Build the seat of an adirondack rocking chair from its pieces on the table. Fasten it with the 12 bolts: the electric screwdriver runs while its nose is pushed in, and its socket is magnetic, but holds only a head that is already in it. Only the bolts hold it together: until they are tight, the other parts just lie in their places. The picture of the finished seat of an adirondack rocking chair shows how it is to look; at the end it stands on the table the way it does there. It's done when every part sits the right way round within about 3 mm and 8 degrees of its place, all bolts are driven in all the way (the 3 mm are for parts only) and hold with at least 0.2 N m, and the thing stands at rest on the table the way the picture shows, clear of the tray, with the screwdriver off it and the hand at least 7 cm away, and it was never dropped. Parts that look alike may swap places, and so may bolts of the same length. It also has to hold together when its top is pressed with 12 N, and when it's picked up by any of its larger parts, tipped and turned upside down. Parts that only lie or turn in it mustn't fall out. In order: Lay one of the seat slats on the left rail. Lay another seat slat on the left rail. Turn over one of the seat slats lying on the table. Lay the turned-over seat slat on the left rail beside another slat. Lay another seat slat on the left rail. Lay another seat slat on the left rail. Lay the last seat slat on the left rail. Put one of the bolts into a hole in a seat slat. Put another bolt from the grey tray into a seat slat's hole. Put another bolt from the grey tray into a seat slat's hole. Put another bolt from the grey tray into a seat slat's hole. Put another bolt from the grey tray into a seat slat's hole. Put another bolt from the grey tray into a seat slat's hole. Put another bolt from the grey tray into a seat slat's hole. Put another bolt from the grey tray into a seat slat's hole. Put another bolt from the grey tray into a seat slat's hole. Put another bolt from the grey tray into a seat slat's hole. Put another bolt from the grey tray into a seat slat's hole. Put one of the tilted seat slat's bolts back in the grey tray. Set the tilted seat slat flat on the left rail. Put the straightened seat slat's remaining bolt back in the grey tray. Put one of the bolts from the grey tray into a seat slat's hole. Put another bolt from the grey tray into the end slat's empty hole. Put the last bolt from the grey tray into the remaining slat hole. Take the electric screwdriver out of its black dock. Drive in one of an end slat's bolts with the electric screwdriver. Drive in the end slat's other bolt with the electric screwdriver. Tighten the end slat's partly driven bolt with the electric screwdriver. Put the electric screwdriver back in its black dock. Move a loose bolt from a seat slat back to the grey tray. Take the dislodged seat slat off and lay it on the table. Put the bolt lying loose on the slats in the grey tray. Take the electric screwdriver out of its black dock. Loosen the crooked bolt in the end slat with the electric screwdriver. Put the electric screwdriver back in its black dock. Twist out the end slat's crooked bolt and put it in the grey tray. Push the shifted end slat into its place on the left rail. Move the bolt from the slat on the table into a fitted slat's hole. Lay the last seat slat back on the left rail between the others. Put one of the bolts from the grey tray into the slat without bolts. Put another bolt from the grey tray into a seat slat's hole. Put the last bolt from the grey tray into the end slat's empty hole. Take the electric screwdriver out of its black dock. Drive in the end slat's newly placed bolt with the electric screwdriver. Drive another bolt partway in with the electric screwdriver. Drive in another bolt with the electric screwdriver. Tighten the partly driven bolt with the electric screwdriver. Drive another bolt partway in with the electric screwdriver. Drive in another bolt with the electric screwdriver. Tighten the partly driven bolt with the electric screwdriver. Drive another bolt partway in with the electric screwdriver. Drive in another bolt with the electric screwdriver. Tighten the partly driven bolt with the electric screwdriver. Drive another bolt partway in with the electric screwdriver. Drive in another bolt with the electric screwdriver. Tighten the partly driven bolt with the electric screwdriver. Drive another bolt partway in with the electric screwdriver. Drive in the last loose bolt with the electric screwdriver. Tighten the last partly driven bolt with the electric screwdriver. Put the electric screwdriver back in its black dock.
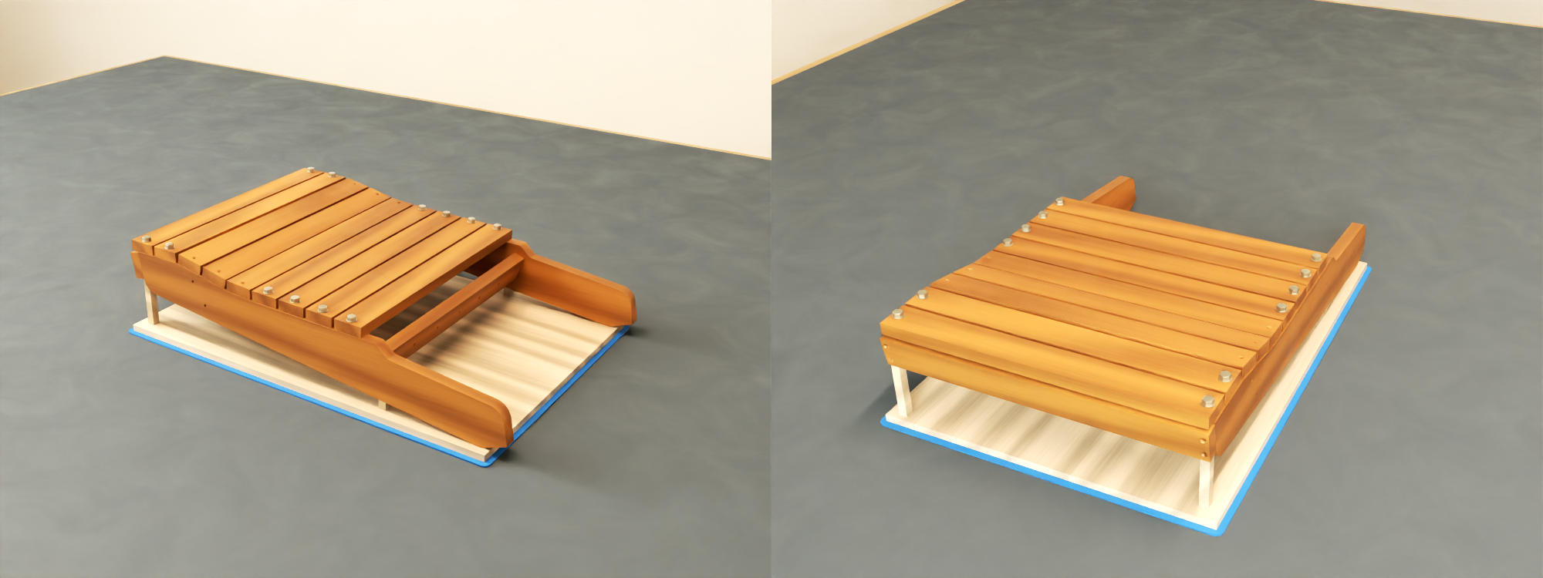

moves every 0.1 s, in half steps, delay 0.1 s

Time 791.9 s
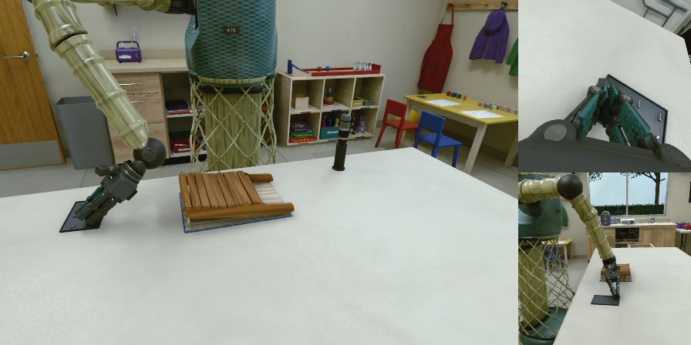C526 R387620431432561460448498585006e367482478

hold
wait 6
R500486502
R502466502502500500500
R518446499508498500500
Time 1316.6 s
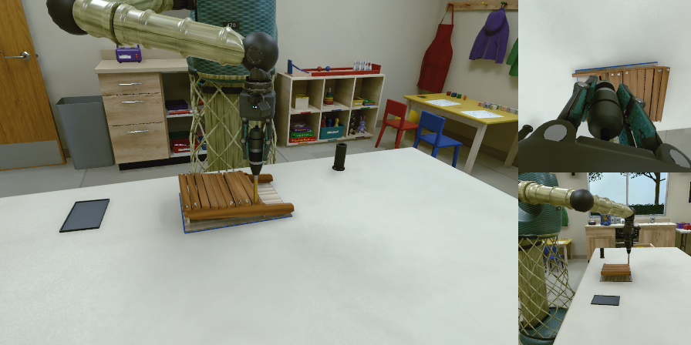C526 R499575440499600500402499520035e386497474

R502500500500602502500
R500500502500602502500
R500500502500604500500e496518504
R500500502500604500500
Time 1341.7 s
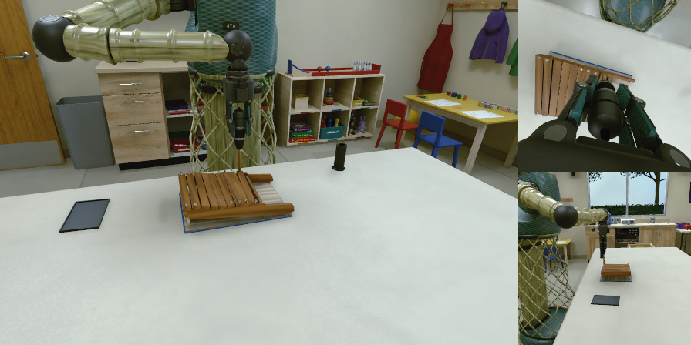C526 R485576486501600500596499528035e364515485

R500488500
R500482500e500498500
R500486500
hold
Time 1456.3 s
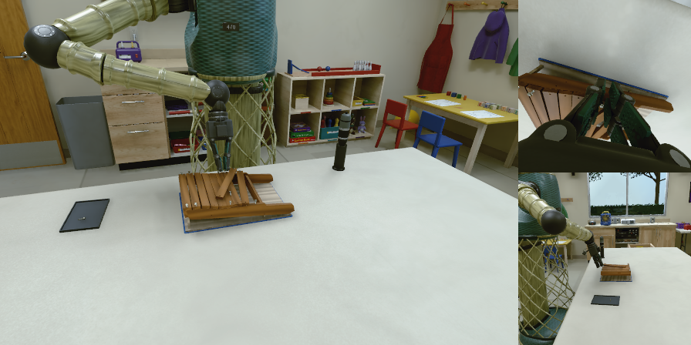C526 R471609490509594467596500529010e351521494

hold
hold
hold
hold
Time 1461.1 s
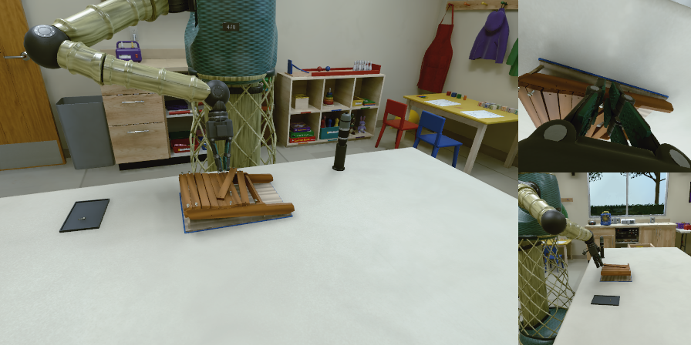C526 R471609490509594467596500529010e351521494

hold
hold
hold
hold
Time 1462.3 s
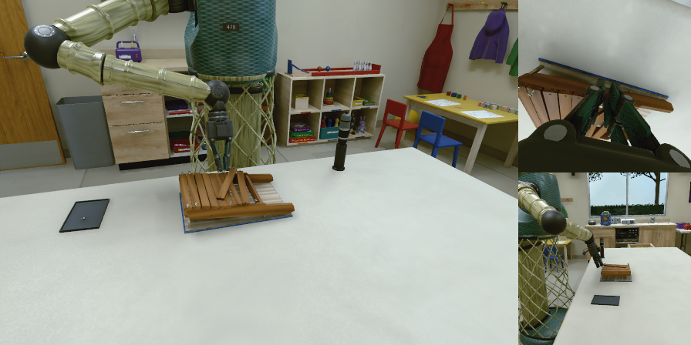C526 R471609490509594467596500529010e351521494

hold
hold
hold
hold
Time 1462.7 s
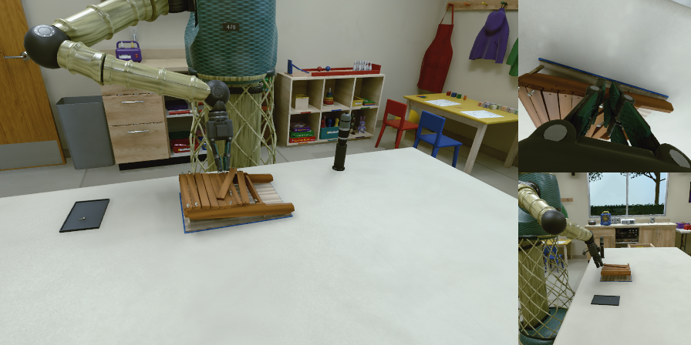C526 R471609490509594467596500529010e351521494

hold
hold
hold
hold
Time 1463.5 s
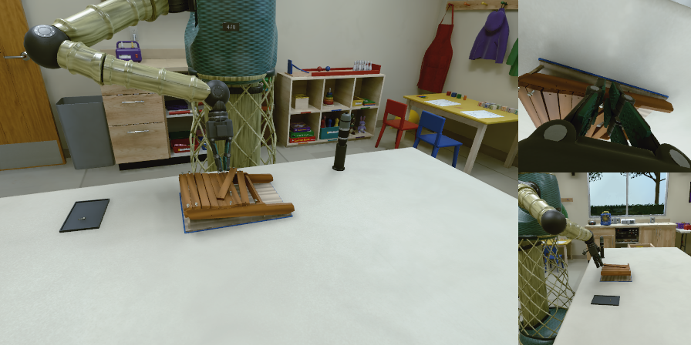C526 R471609490509594467596500529010e351521494

hold
hold
hold
hold
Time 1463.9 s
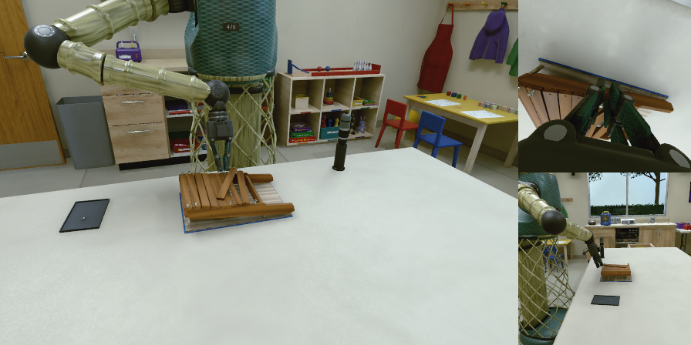C526 R471609490509594467596500529010e351521494

hold
hold
hold
hold
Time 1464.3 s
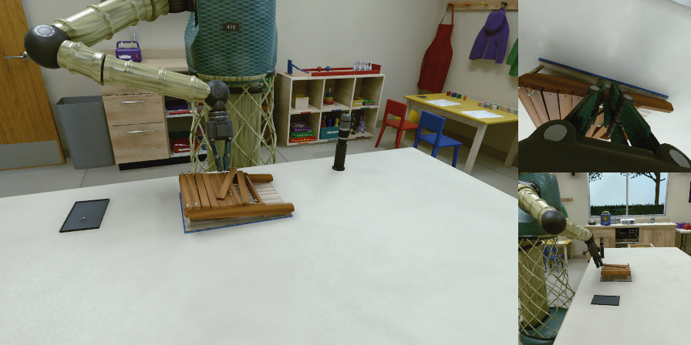C526 R471609490509594467596500529010e351521494

hold
hold
hold
hold
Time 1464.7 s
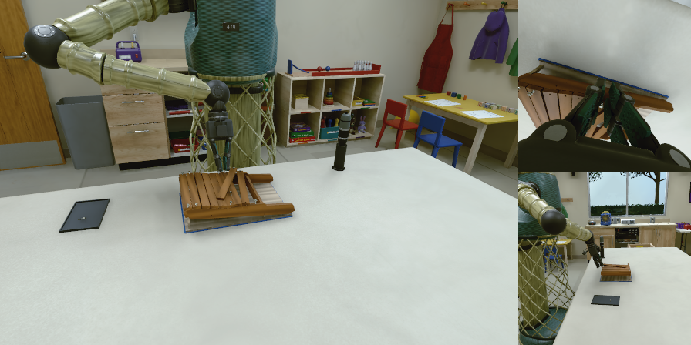C526 R471609490509594467596500529010e351521494

hold
hold
hold
hold
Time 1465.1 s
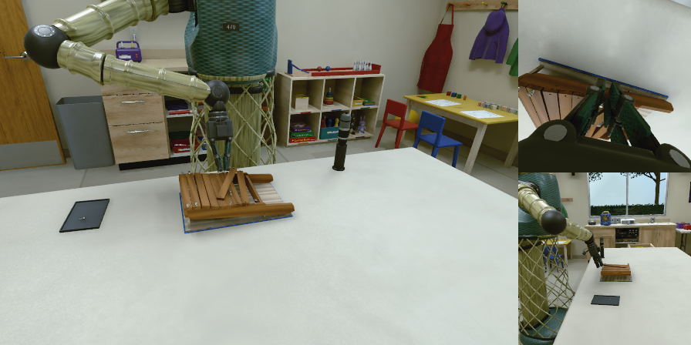C526 R471609490509594467596500529010e351521494

hold
hold
hold
hold
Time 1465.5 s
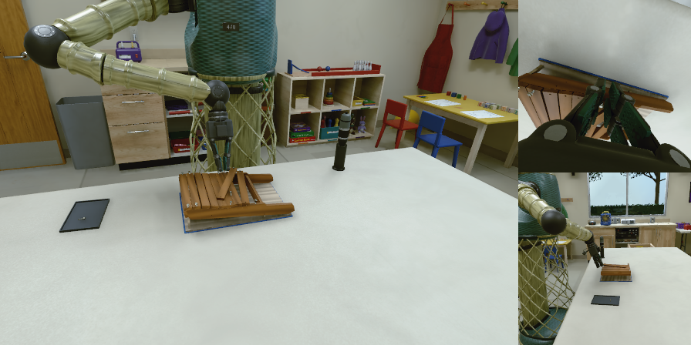C526 R471609490509594467596500529010e351521494

hold
R500500502
R500500504
R498498506
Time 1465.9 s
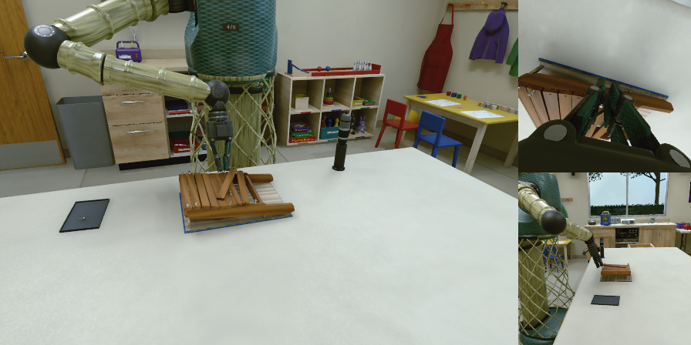C526 R471609490509594467596500529010e351521494

R498496508
R498494508
R498492508
R498492508
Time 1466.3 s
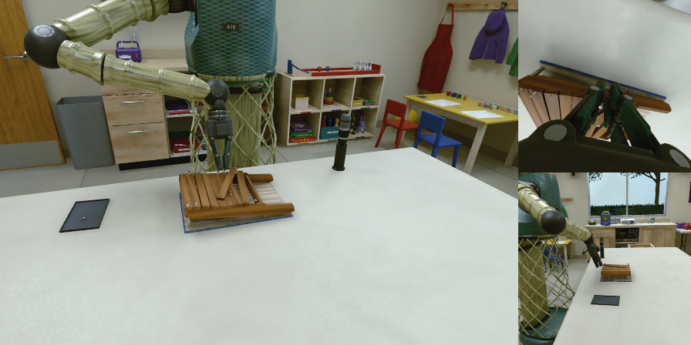C526 R471609491509594467596500529010e351521494

R498490508
R496490506
R498490504
R498490502
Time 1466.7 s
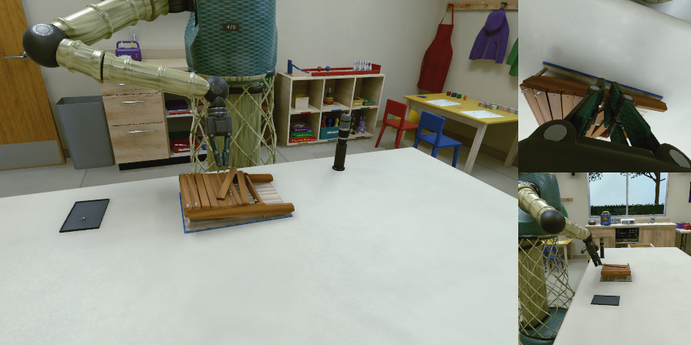C526 R470607493509594467596500529010e350520494

R500488502
R500488502
R500488502
R500488500
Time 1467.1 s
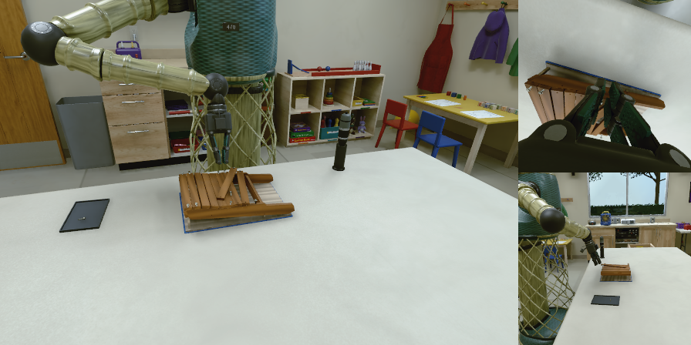C526 R470605493510594467596500529010e350519494

R500488500
R502490500
R502490502
hold
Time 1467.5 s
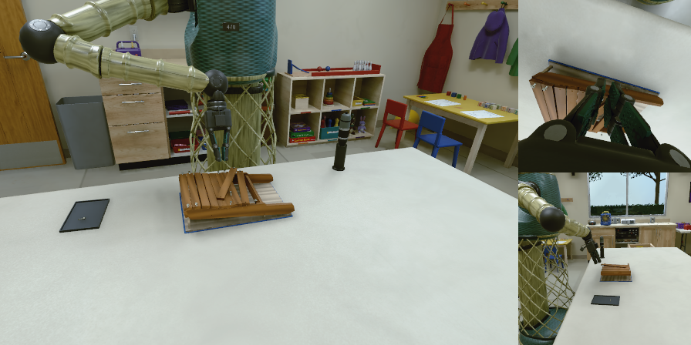C526 R470602493509594467596500529010e350517494

R500498500
hold
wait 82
R500496500
R502480500
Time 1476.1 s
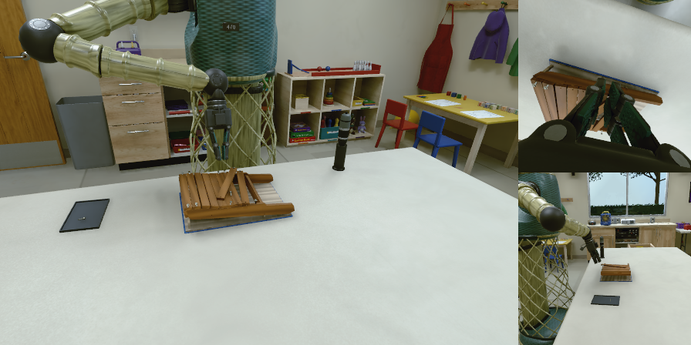C526 R470601493509594467596500529010e350517494

R506462496502502500500
R521452479506506500500
R539454457512508501500e530476474
R556472438520512503500
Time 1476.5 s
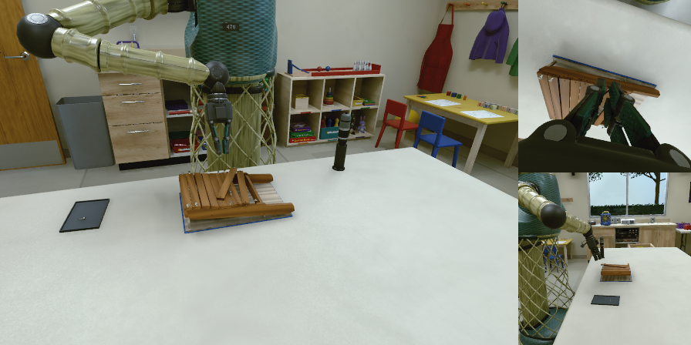C526 R472594491509594468596500527010e351513492

R566492428522514503504
R570502426522514503500
R572502425522514503500e578506467
R572504425522516505500
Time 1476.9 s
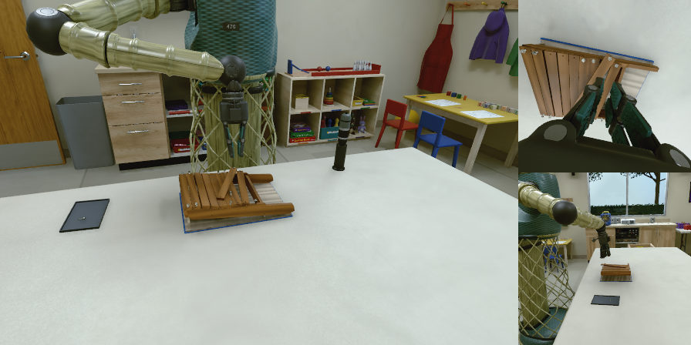C526 R483591479505598481598498519014e364511484

R568512430520514505500
R554530441514510503500
R539550455510508501500
R519556477e530536502
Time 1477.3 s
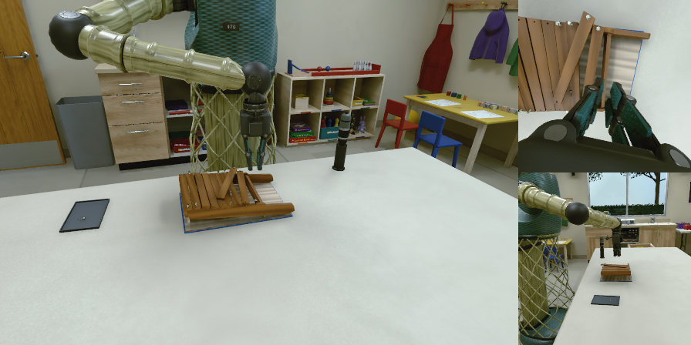C526 R499594462500600498600500507014e382513478

R504546494
R498526502
hold
hold
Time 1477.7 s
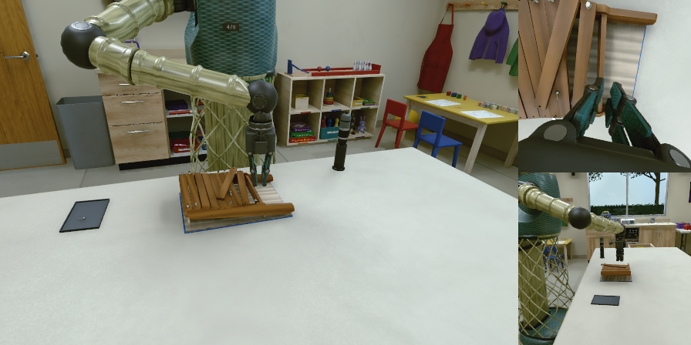C526 R501604459500600500600500505014e386518479

hold
hold
hold
hold
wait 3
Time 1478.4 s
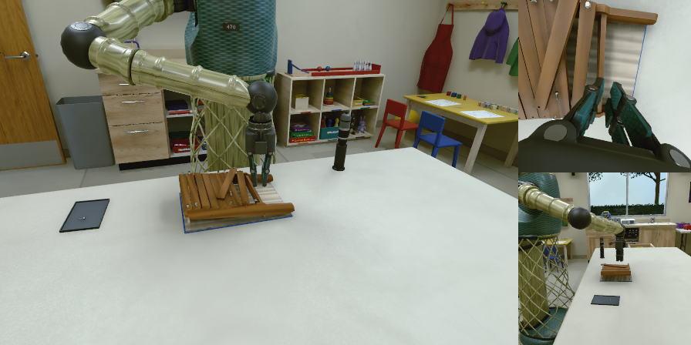C526 R501604459500600500600500505014e386519479

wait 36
R500486500
R500468504500498502500
R491454517500484506500
R480452533501468512500
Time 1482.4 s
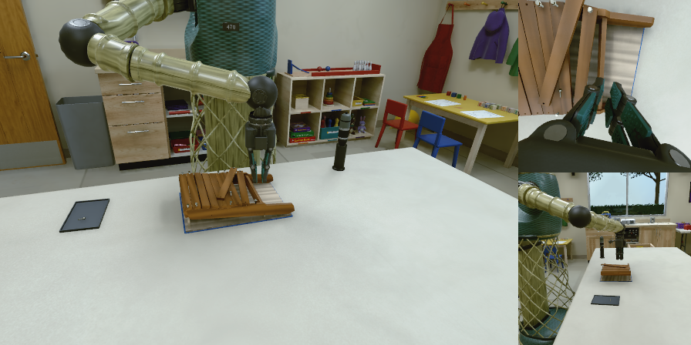C526 R501600460499600500600501507014e385517478

R469462544501454516500e495462490
R463478552503442520500
R459492557507438522500
R459496555509438523500
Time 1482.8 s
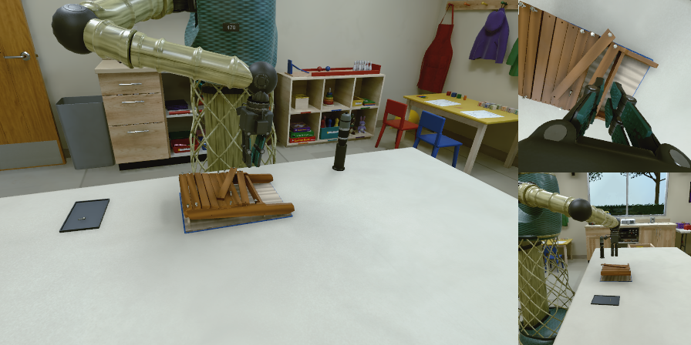C526 R494593469488599498590512543014e384508476

R459500557513440523500e512478493
R460498559515440523500
R460500561517440523500
R462500558517440523500
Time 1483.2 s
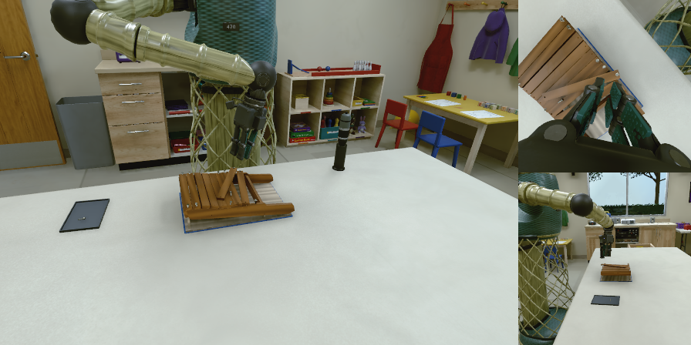C526 R487592480474597498564518575014e386502474

R462500558521442523500e520486493
R460500559524444525500
R459504557526444524500
R461514555525448522500
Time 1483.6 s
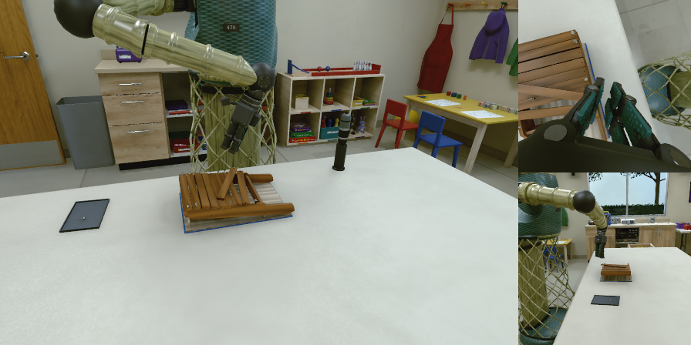C526 R477592494458591497518511598014e390499473

R471542542519466515500e518524501
R482572527510482507500
R491588513504494504500
R498586504e517554509
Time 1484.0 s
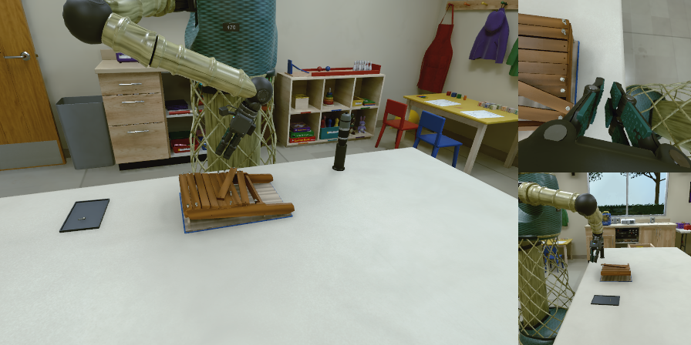C526 R471604502450587497495500600014e394502473

R502568502
R502548502
R500524500
hold
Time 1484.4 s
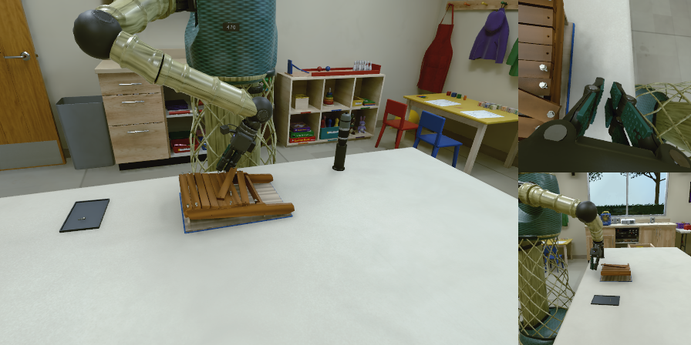C526 R472617502450586498495500600014e398511474

R500500500
hold
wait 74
R500492500
R500476500
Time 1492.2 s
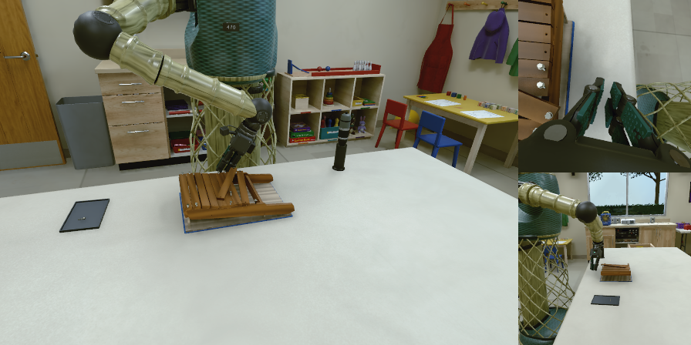C526 R471617502450587497495500600014e398512474

R502460496504492498500
R503452486511478491500e476464495
R507450478519464487519
R506458470525454482500
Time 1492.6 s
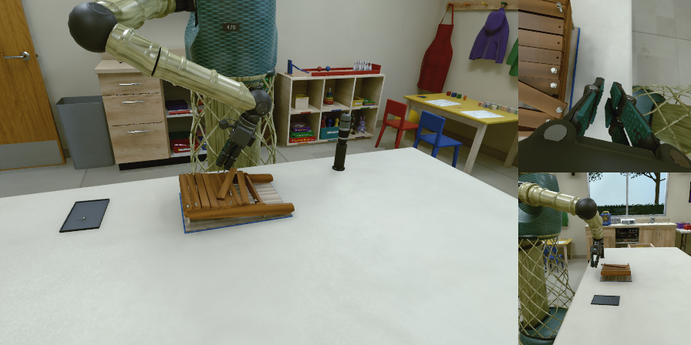C526 R472610501453588497487497599014e395506473

R508466463527448480500
R509472459525446480500e452464505
R511474457523444479500
R511476455519444479500
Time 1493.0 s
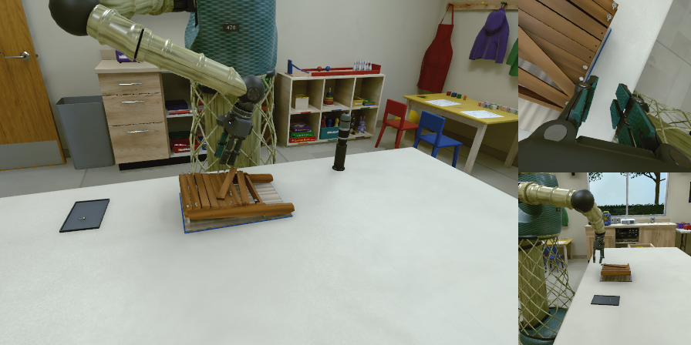C526 R473603494464593498456485588033e386497473

R509478453517442479500
R511478455515442477500e455478511
R511478453513442477500
R511480455509442477500
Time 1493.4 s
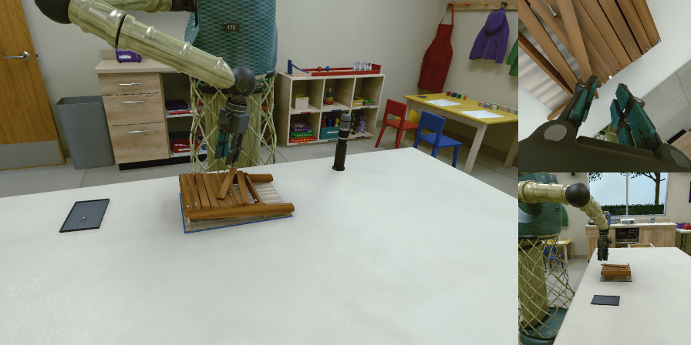C526 R476598485480598500421484559033e377490475

R511486453507444478500
R511508457505454482500e475506510
R508526465501468488500
R503536484
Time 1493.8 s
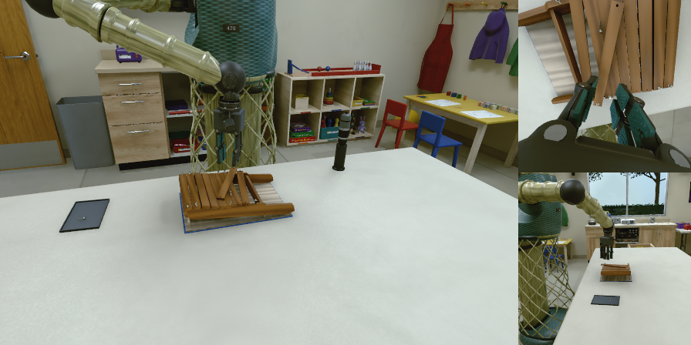C526 R478595475496600501402496521033e370488477

R502532496500496498500
hold
hold
R500500500
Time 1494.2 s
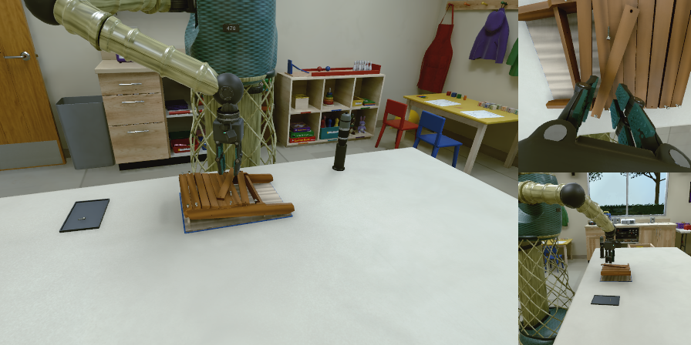C526 R479601471500600502401499510033e371492477

hold
hold
hold
hold
hold
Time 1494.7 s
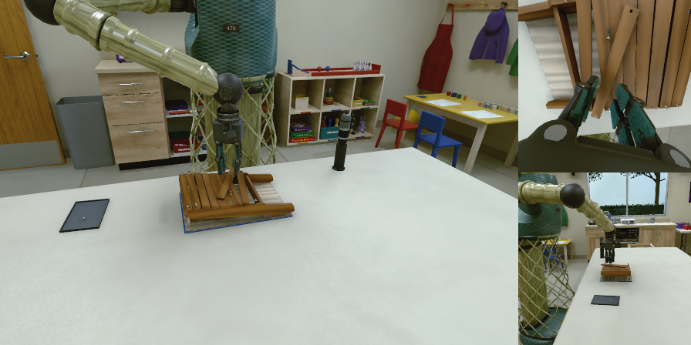C526 R479601471500600502401500511033e370492478

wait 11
R500506502
R500510502
R500512500
R500510498498500500500
R500510500
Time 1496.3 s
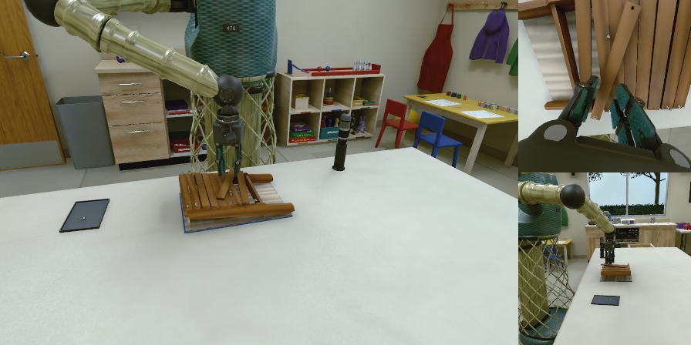C526 R479603471500600502401500511033e371493477

R500508500
R500508500
R500506500
R500506502
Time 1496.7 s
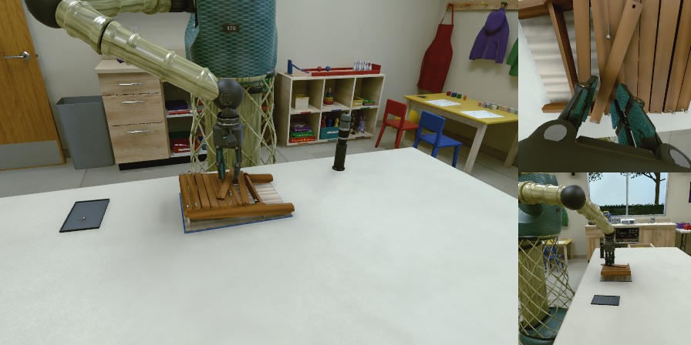C526 R479605471500600501401500511033e371494477

R500506502
R500506500
hold
hold
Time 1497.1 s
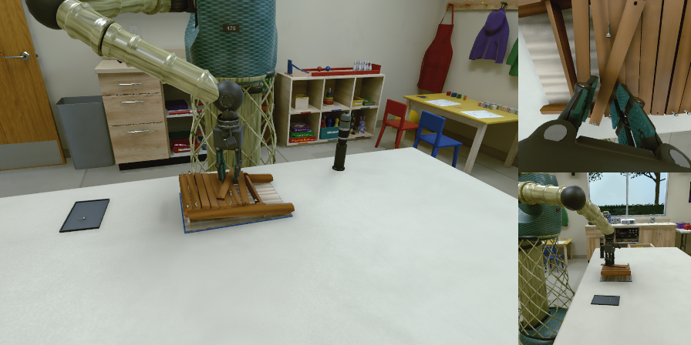C526 R479606471500600501401500511033e372494477

hold
hold
R500500502500500500484
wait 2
R500498500500500500495
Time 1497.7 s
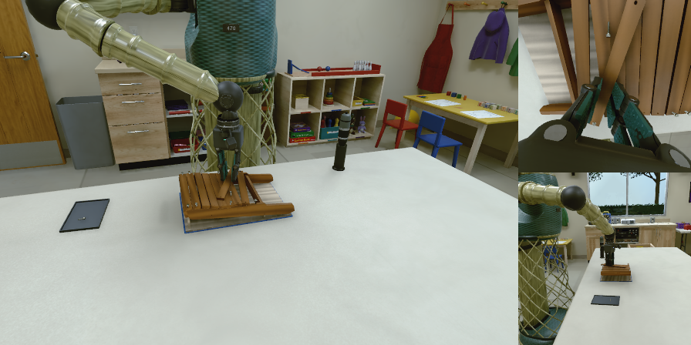C526 R478607471500600501401500511020e372494477

hold
R500500500
hold
hold
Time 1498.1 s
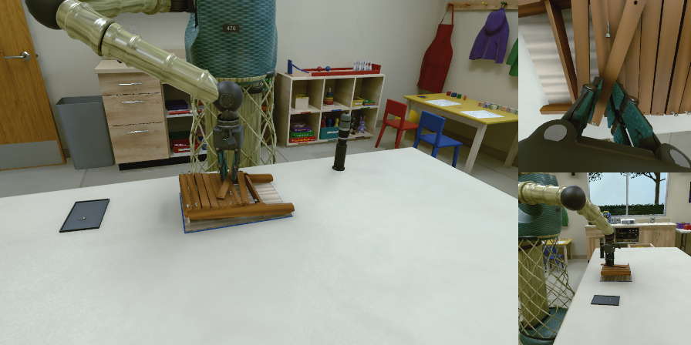C526 R478606471500600501401500511020e371494477

hold
hold
hold
hold
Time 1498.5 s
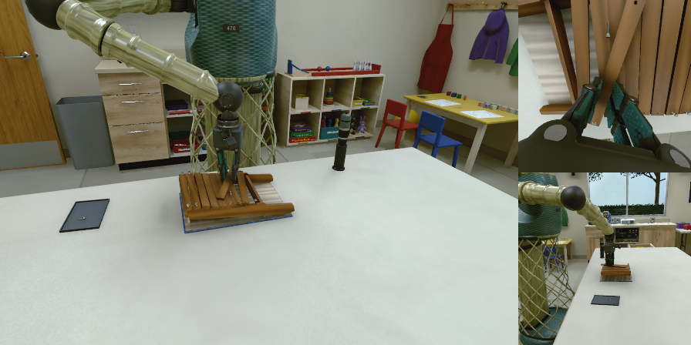C526 R478607471500600501401500511020e371494477

R500496500
R500482500
R502462500
R502438502e488466501
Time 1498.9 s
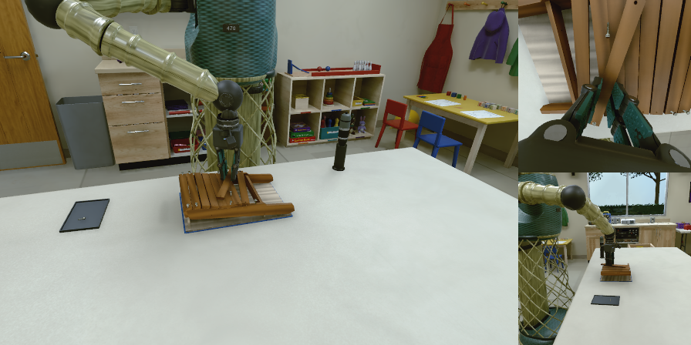C526 R478605471500600501401500511020e371493477

R500422496500502502500
R492426472500506502500
R486442443502512500500e482470507
R483476421502524500500
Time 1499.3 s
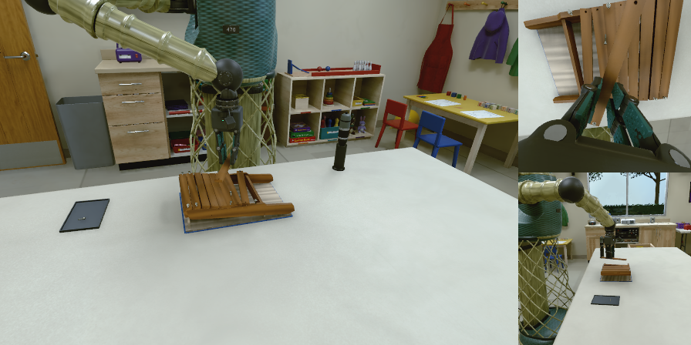C526 R478592470499600500401499512020e368484478

R480502409498534500500
R480516407498536500500e498516500
R480512407498536500500
R478512407498536500500
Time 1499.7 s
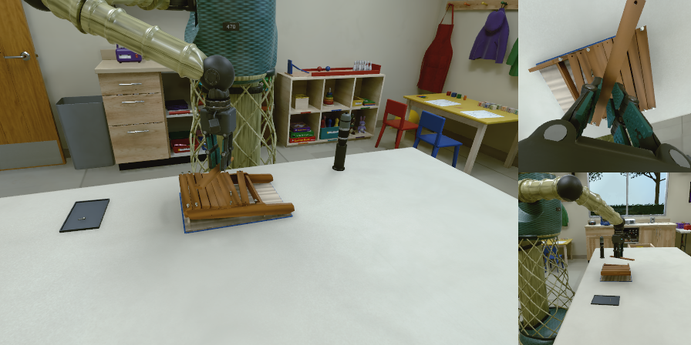C526 R474589451500600501406499534020e367484479

R480508405496536500500
R480514409498536500500
R480514409498536500500e516520495
R478516407498538500500
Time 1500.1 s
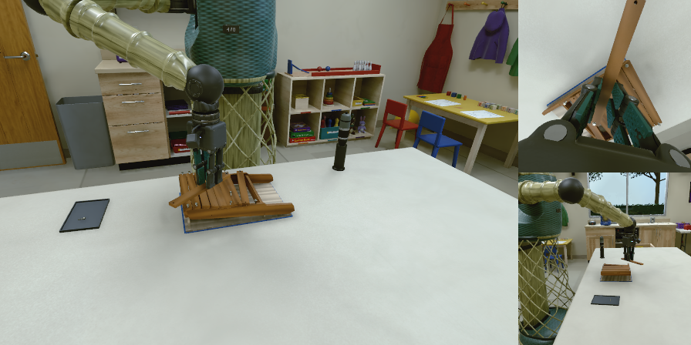C526 R469591431500600501418499558020e369487478

R478520409496538500500
R481528413496536500500
R483542421498536500500
R488564437498536500500
